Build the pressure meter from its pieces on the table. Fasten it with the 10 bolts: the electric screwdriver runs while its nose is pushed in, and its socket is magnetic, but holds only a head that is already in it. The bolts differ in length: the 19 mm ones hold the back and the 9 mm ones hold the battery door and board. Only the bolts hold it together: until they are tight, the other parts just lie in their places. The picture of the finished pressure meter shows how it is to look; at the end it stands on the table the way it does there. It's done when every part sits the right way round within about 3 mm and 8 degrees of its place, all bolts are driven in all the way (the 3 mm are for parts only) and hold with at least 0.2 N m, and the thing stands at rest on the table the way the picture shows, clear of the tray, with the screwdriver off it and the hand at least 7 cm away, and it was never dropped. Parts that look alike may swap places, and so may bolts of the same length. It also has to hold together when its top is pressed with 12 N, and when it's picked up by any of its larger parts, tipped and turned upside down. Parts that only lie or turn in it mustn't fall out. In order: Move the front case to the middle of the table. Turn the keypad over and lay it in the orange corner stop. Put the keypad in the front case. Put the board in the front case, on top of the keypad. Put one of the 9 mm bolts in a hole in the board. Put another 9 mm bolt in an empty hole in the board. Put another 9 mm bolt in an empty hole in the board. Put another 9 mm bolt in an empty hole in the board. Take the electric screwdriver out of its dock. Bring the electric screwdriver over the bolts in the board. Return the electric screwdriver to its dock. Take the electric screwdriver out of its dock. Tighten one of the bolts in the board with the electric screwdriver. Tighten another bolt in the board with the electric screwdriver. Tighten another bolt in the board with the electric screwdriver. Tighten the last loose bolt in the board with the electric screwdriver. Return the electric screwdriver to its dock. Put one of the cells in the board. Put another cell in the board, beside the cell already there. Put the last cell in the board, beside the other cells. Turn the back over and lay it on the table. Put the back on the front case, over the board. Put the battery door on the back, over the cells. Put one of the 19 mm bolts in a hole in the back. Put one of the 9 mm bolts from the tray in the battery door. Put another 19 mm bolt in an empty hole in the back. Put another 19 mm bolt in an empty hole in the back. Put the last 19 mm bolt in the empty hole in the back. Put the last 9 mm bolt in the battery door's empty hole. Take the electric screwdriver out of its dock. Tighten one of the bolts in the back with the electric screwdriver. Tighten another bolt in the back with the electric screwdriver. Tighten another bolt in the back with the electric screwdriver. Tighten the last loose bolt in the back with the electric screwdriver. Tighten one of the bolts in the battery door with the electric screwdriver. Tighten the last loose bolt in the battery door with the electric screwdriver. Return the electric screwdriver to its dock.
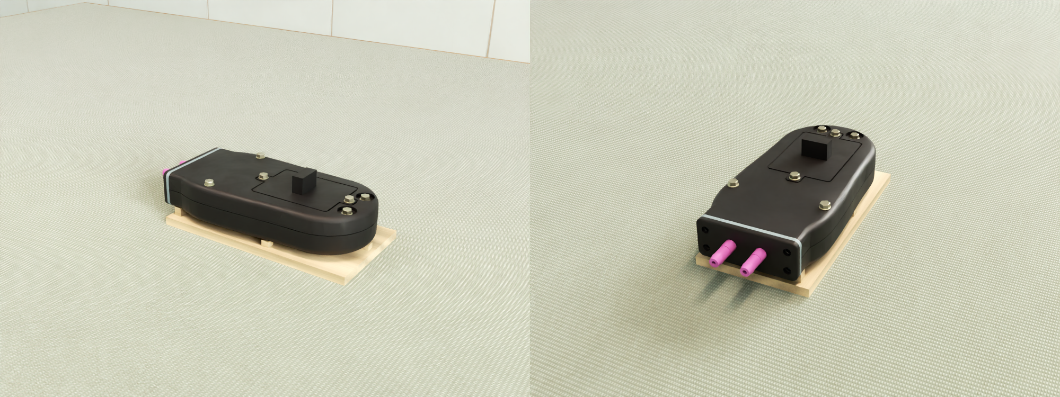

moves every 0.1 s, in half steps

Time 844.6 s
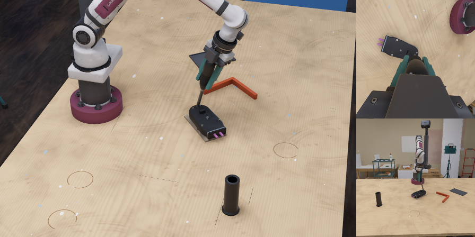C538 R517753621468594511434469568032

R499480490474500489500
R500486481473500487500
R501492477473500487500
R499496477473500487500
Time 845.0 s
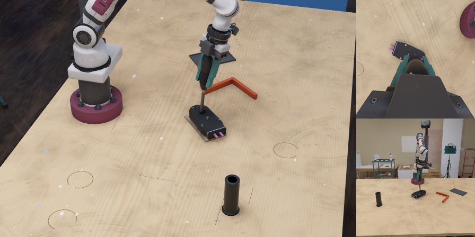C538 R517751617476597492432489573032

R500496479475500487500
R502496485482500491500
R503502491
R503502495
